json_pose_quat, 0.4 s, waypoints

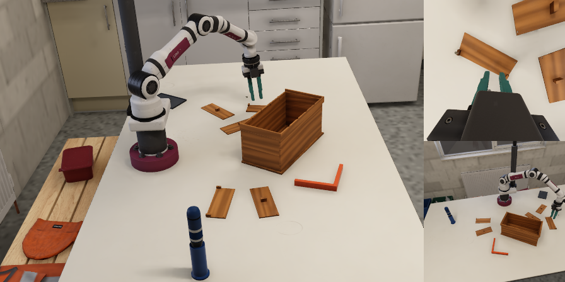R 368 389 46, 10 -2 -99, -97 -20 -10, 22. Camera 363 -1603 975, -8 87 -49, 100 5 -8
{"arm": {"position": [0.368, 0.389, 0.046], "rotation": [0.023, -0.775, 0.630, -0.047], "gripper": 0.022}}

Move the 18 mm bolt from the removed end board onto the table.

{"arm": {"position": [0.411, 0.381, 0.046], "rotation": [0.021, -0.889, 0.442, -0.121]}}
